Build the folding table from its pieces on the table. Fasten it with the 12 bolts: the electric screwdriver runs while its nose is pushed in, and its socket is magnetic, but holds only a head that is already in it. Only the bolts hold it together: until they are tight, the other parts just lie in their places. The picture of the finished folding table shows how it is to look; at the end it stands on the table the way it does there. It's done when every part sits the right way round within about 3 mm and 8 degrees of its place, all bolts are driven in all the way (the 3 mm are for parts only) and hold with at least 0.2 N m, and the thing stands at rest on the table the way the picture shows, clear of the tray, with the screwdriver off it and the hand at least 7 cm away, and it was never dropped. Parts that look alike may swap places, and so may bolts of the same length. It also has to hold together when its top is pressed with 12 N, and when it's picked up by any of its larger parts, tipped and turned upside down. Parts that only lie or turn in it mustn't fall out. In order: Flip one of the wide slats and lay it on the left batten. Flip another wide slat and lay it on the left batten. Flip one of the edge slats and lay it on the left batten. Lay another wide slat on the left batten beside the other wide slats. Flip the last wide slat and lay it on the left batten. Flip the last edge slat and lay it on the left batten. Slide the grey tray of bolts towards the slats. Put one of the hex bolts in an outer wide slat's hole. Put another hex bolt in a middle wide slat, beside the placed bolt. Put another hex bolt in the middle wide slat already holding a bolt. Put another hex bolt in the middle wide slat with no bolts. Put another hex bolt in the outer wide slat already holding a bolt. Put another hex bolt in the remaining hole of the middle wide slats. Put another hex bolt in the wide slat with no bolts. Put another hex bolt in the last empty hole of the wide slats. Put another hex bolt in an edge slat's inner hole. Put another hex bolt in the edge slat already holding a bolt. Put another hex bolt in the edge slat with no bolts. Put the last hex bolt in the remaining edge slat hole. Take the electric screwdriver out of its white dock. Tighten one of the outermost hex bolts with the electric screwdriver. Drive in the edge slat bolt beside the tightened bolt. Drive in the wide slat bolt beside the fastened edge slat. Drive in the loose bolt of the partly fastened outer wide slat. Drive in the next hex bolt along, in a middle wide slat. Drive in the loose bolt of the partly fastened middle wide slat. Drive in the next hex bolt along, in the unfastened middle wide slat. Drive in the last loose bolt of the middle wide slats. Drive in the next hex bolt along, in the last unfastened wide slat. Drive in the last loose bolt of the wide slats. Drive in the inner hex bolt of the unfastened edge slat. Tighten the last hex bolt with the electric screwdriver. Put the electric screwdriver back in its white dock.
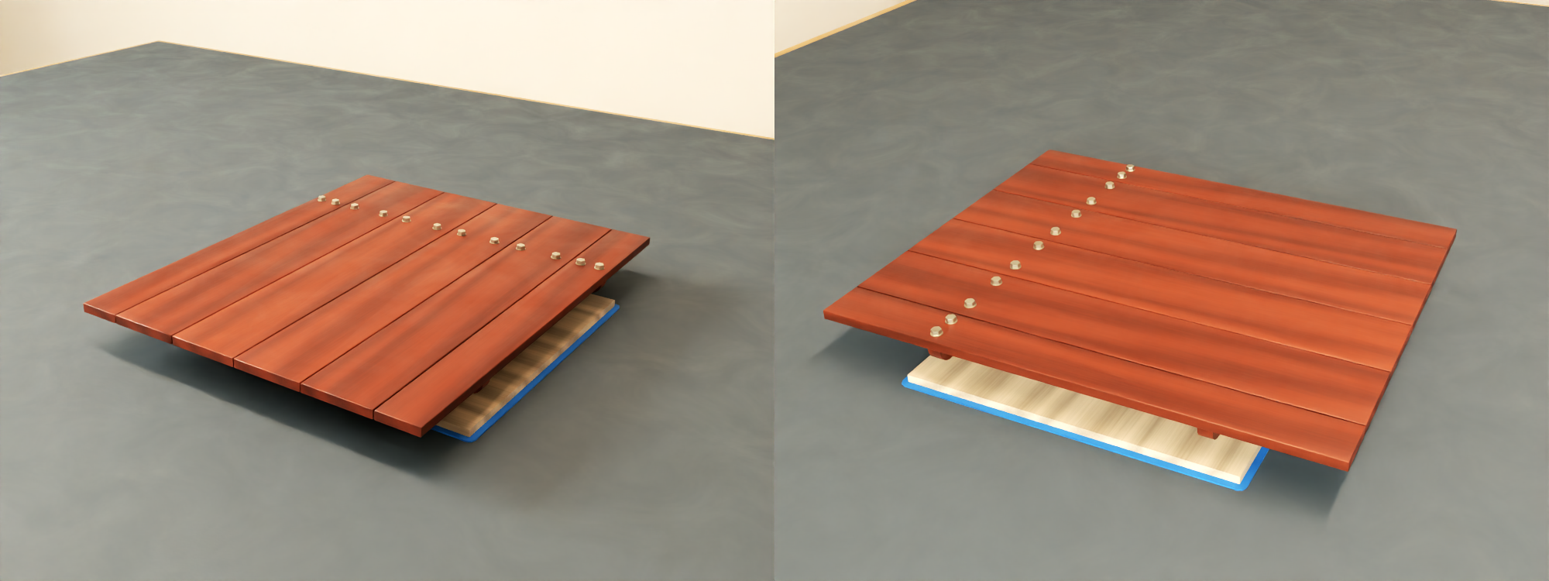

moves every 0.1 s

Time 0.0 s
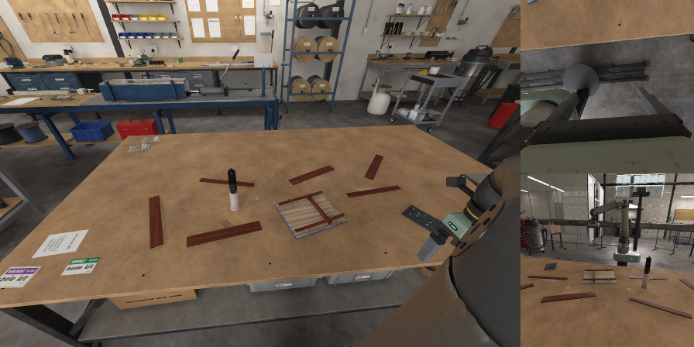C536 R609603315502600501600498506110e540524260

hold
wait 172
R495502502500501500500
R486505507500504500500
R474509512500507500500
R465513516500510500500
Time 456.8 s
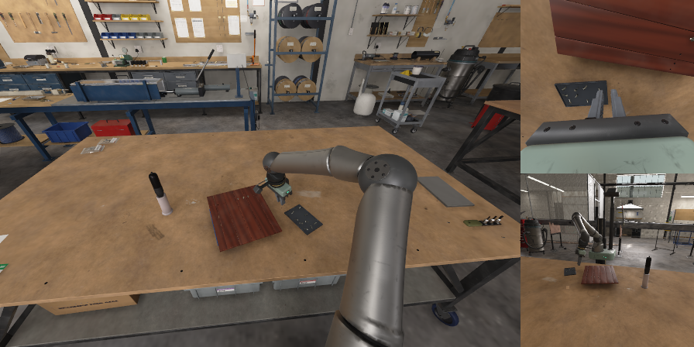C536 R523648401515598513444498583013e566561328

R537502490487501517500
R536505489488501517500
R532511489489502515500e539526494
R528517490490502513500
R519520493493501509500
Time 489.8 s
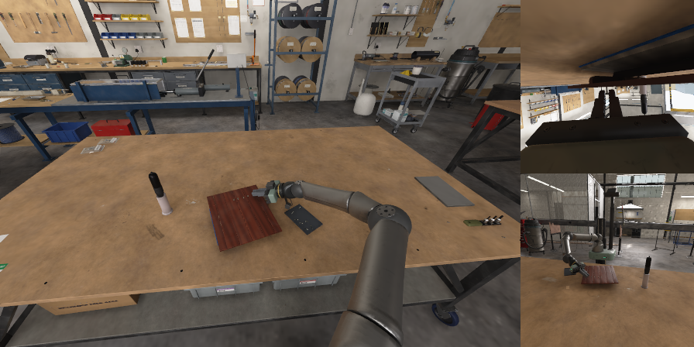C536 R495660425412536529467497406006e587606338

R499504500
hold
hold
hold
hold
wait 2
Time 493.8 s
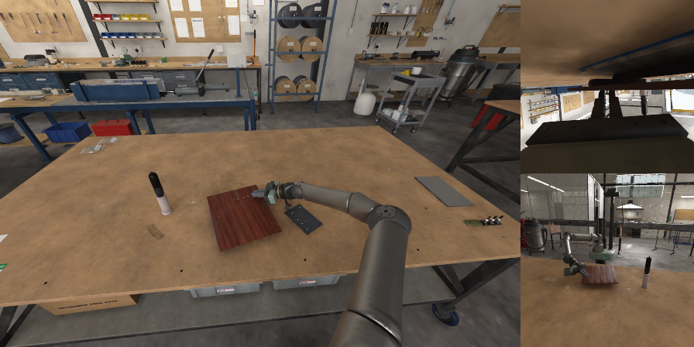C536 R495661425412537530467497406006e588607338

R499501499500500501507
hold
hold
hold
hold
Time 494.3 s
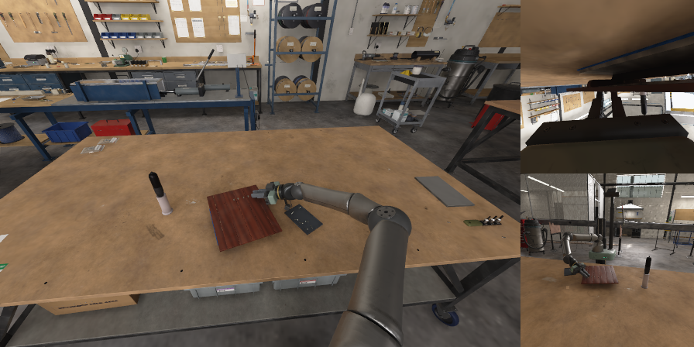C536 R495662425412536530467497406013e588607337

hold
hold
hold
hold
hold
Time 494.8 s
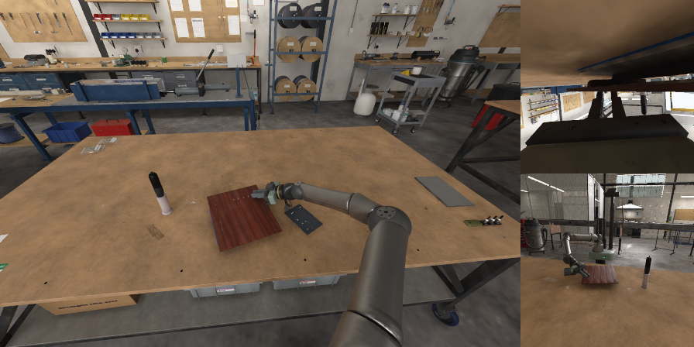C536 R495662425412536530467497406013e588607338

hold
hold
hold
hold
hold
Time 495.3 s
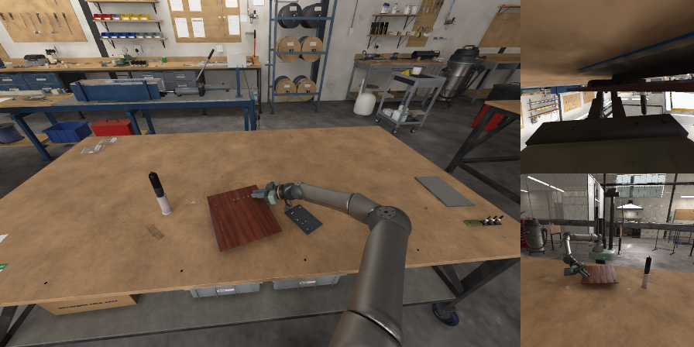C536 R495662425412536530467497406013e588607338

hold
hold
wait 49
R500498500
R501488499499500499500
R504478497499501497500
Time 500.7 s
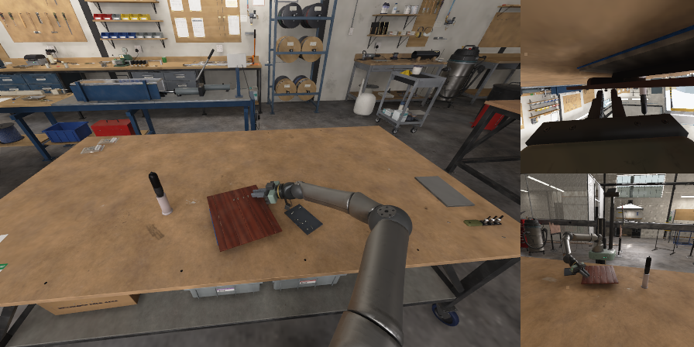C536 R495659424412537529467496406013e588605337

R514477491497506491500
R526481486494510485500
R533489481491512482500e489427475
R535498480489514481500
R535502479488514480500
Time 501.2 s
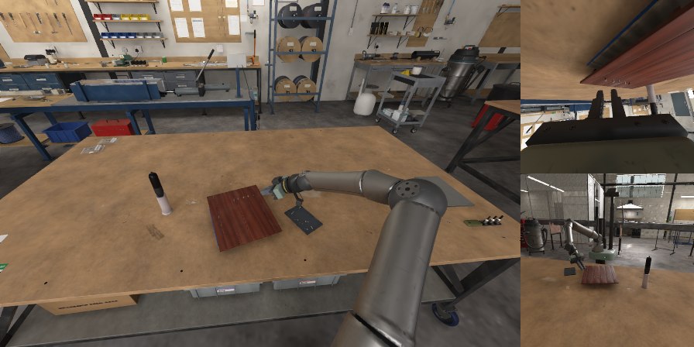C536 R508650416431562538449496414013e583572326

R534502478488514480500
R534501478487514481500
R534500478485514482500
R535500478484514483500
R536501477483514484500
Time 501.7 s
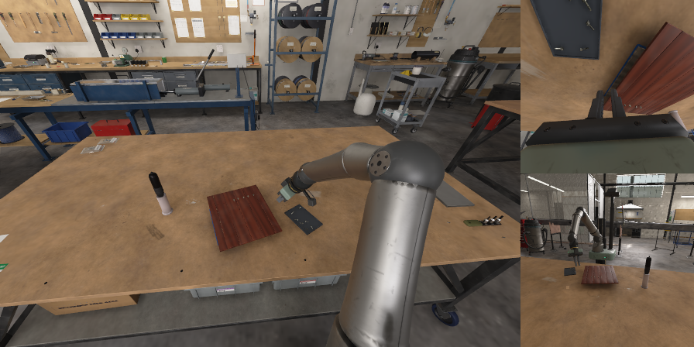C536 R526649403467589532427497432013e557546316

R536501477482515484500e467488496
R535501478482514485500
R535501478481514486500
R535502478480514487500
R534507479480514489500
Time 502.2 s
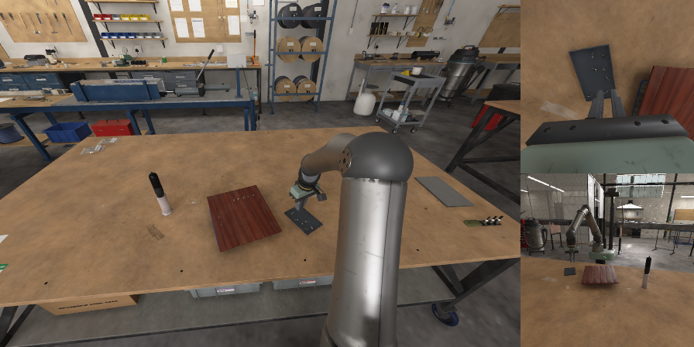C536 R544648392496600504410499455013e544543316

R531515481481512491500
R524525485485509493500
R516531489490506495500
R509530494494503497500
R502526498
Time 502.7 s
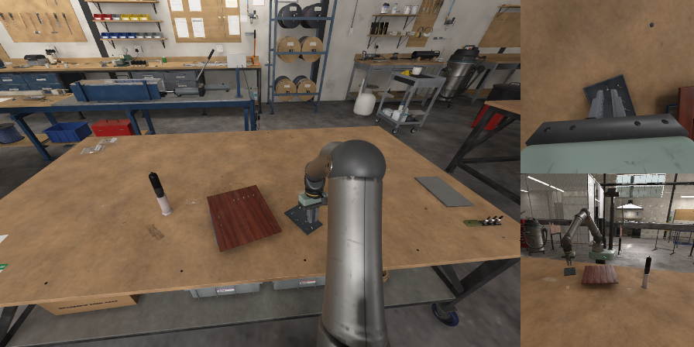C536 R555660386506598481405500470013e544552327

R500517500
R500509500500500500500
R499505501
R499504501
R499503500
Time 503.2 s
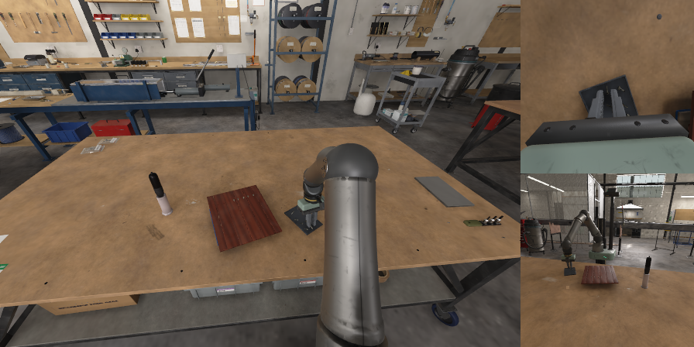C536 R555666386506598480404500470013e543555329

R500502500
R500502500
R501503500
R501503500
R500503500
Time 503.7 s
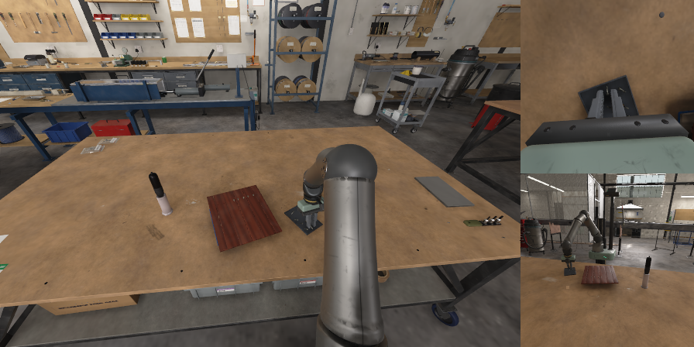C536 R555668386506598480404500470013e543556330

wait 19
R500501500500500500487
hold
hold
hold
hold
hold
hold
hold
hold
hold
hold
hold
hold
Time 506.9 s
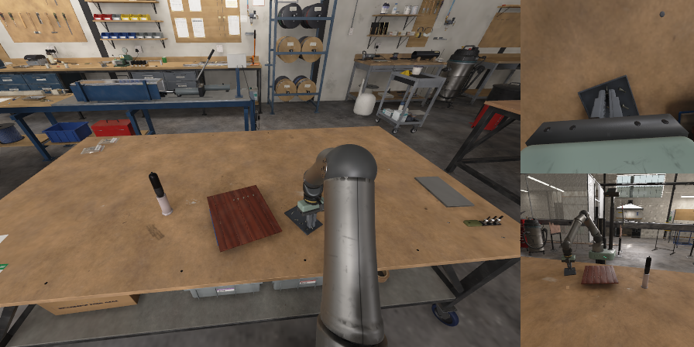C536 R555668386506598480404500470006e543556330

hold
R500500500
R500491500
R500478500500499500500e502489490
R497465500500495500500
R493458501501489501500
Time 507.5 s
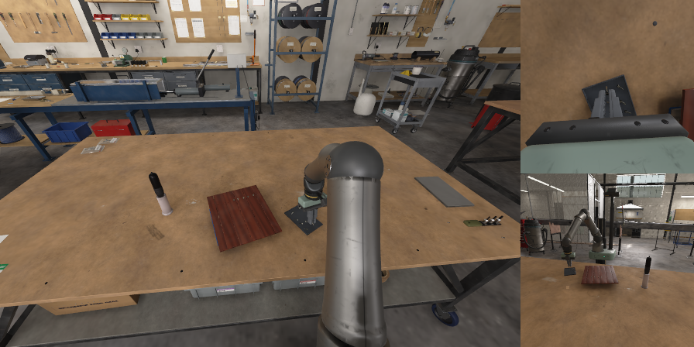C536 R555659386507598481406500467006e543552326

R485463503502478501500
R479473504502467502500
R475485505502460502500
R475494505502458503500e501492491
R475499504502458504500
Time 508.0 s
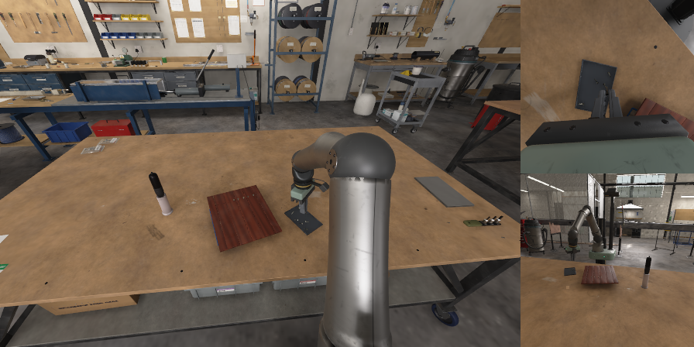C536 R544646388512599491443500418006e541544318

R476500503502458505500
R476499503501457505500
R477499504500457504500
R478500503499457504500e511502500
R479500502499457505500
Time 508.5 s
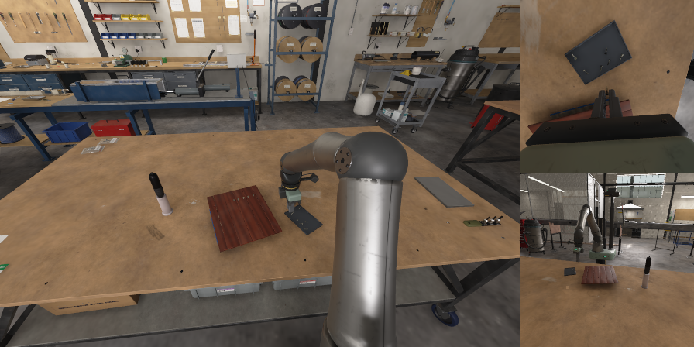C536 R531646391508600501521499402006e544543316

R481500503498457505500
R479499503497457504500
R479500504497457503500
R479500505496458503500e511514514
R480500506494458503500
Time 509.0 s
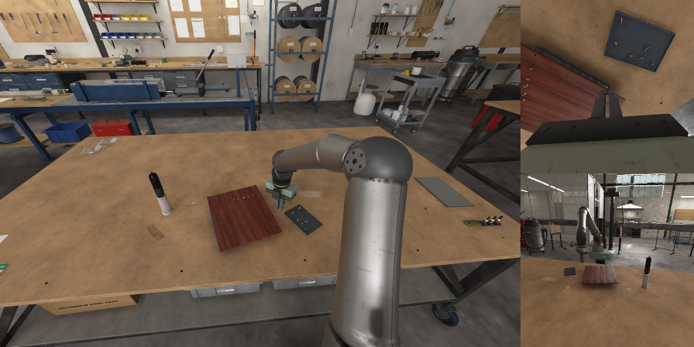C536 R521646393501600500582499442006e550548321

R481500507493458503500
R479499508491459502500
R479499510490459501500
R478499512489460498500
R478499512488461496500
